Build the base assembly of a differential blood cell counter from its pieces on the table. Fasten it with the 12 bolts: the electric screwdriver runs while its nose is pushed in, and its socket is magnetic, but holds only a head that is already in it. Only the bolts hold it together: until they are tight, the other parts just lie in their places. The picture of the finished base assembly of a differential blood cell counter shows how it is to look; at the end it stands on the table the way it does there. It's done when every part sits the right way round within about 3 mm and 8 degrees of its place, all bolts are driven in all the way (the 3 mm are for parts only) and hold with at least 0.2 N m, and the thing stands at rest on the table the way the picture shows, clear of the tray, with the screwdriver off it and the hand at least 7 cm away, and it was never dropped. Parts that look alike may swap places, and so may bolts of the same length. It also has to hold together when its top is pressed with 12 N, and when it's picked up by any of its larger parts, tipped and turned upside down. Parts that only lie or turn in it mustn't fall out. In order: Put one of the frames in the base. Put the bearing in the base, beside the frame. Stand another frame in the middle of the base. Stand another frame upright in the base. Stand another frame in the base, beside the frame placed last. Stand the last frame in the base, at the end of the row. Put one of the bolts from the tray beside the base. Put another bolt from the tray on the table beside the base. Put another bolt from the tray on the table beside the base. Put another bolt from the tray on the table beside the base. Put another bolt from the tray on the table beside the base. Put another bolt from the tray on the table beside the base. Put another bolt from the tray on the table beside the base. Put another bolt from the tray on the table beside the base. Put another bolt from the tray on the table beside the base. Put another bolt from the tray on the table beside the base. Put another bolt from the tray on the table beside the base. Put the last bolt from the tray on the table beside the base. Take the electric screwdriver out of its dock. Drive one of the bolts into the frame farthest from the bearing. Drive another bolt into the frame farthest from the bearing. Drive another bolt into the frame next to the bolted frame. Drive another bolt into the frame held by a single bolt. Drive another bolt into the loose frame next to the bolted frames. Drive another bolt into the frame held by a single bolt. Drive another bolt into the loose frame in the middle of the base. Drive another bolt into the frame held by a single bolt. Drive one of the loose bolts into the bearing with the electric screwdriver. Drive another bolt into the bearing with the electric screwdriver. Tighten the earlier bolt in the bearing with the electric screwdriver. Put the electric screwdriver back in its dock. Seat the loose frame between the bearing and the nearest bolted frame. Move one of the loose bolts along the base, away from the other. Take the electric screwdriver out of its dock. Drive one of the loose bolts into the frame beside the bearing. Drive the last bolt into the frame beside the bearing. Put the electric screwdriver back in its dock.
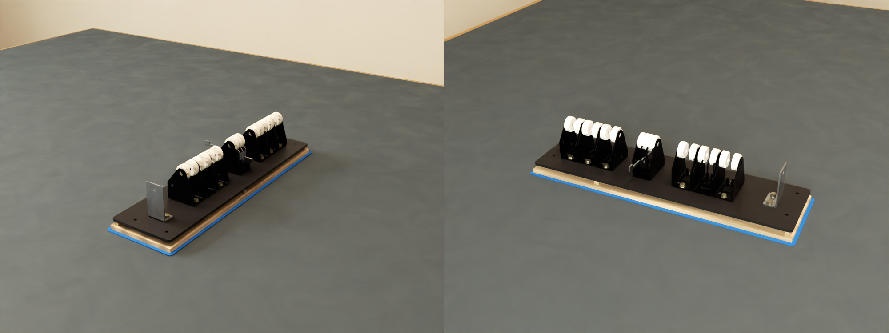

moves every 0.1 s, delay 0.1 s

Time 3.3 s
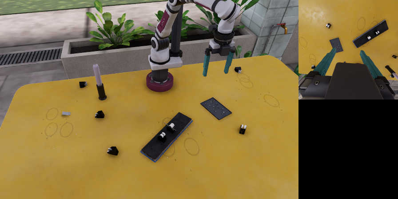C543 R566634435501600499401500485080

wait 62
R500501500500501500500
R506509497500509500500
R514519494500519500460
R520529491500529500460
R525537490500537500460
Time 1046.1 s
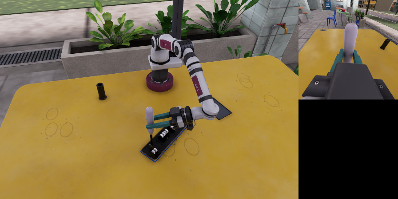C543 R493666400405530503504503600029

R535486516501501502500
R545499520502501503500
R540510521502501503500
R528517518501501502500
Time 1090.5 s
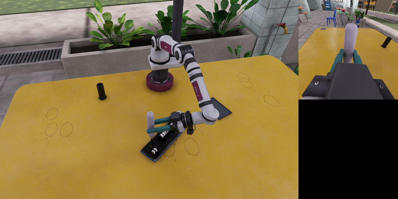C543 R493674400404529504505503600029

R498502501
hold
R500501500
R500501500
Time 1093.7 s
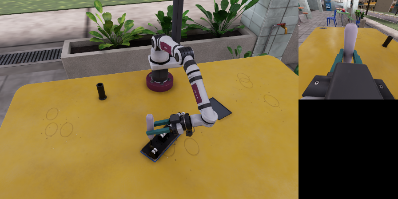C543 R493677399404529503504502600029

hold
hold
hold
hold
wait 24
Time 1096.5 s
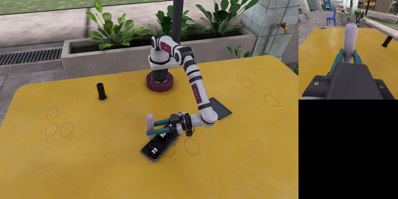C543 R493677399404529504505503600029

hold
hold
hold
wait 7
R500498500
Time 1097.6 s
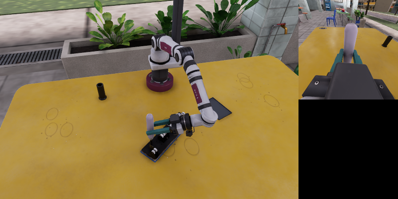C543 R493677399404529504505503600029

R500488501
R501477501
R502466501
R496464503500502500500
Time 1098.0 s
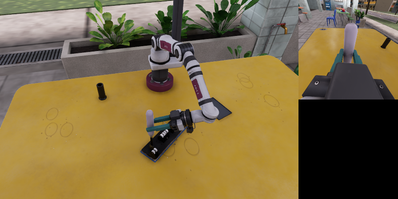C543 R493670399405530504505503600029

R484466507500505500500
R470474514500509501500
R459486522500513501500
R453493528500515500500
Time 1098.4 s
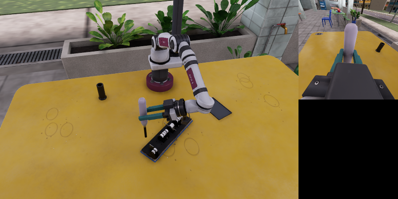C543 R484657404405530512514503599029

R452495530500515500500
R453496532500516500500
R455495534500516500500
R458495536500516501500
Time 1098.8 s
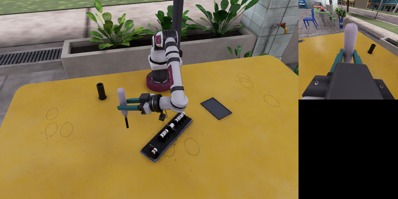C543 R463655418411531534536503593029

R461495538500517501500
R463495540500517500500
R465495543501517500500
R468495545501517500500
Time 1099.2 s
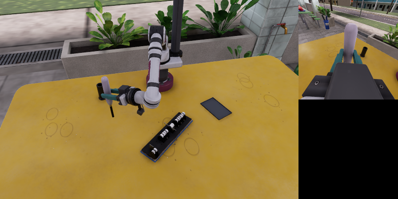C543 R446653435422531554558503581029

R471494546500517500500
R473494546500518501500
R475494546501518501500
R478494547501518500500
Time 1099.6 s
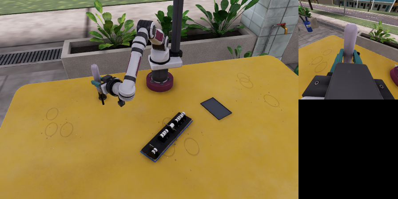C543 R434650455439531573577503564029

R482493548500518500500
R486492550500518501500
R489492553501519501500
R492494555501519500500
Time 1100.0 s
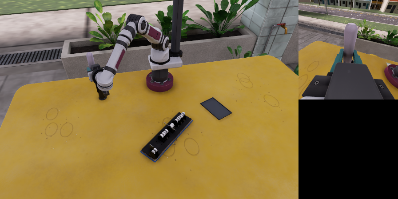C543 R427647477460531587591503541029

R495497555501519500500
R498504545501516501500
R500515525501509500500
R501519509
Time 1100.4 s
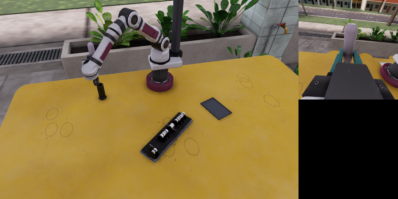C543 R425648498483530594599503517029

R501511503
hold
hold
hold
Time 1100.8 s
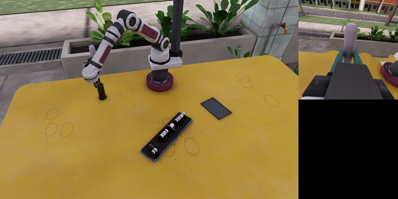C543 R425652499484530594599502516029

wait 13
R500502500
R499509501
R499517502
R500526501
